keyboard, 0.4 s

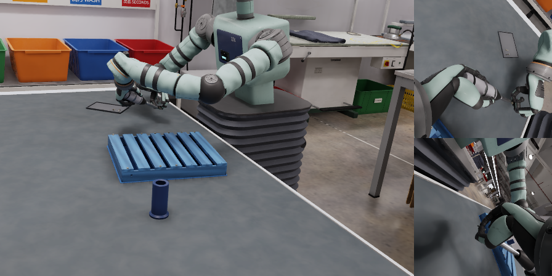R -129 507 1642, 23 90 -38, 80 -39 -44, 0, tips 15 34 90, 16 44 92, 6 37 57. L -214 445 1551, 57 45 69, 71 -69 -13, 26, tips 12 -18 104, 21 -56 105, 6 -57 105. Base. Camera 567, 3 35 94, 100 -9 0

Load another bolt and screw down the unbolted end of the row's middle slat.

R> a7 r1 s6 k2 q2 l5 L> x15
